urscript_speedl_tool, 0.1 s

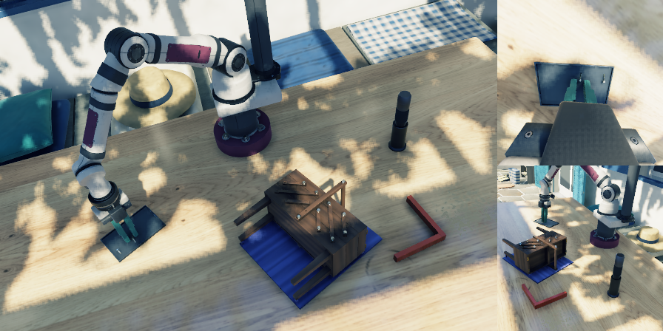R -444 931 631, 4 100 -5, -75 0 -66, 13. Camera 947, -11 74 66, 99 14 0

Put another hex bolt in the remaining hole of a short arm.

speedl(in_tool([0.005, -0.003, -0.015, 0.00, 0.00, 0.04]), a=5)
rq_move(214)
